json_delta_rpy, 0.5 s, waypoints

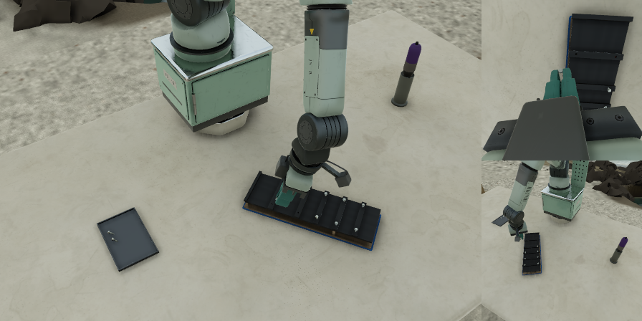R 433 -73 94, -18 -20 -96, -75 66 0, 6. Camera 944 -499 898, -59 36 -72, 53 85 -1

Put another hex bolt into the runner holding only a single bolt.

{"arm": {"position": {"x": 18.1, "y": 41.1, "z": -19.5}, "rotation": {"roll": -6.6, "pitch": 5.5, "yaw": -13.8}, "grip": 0.00}}
